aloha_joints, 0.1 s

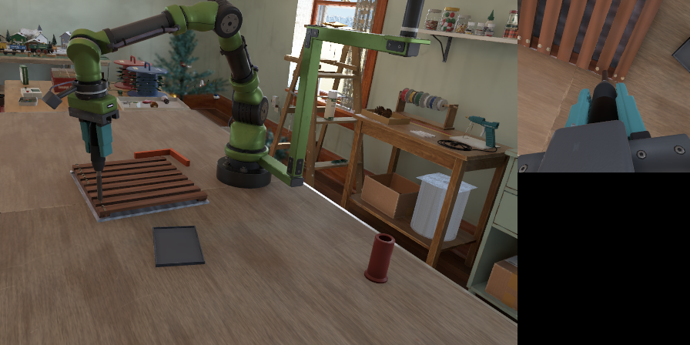R joints -39 34 -36 83 -10 90 119, 437 109 159, -10 -7 -99, -59 81 0, 31. Camera 584 1042 476, -49 -80 -36, -87 48 11
[-0.687, 0.598, -0.628, 1.445, -0.177, 1.569, 2.084, 0.33]

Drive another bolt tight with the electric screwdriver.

[-0.687, 0.602, -0.626, 1.456, -0.164, 1.548, 2.089, 0.00]
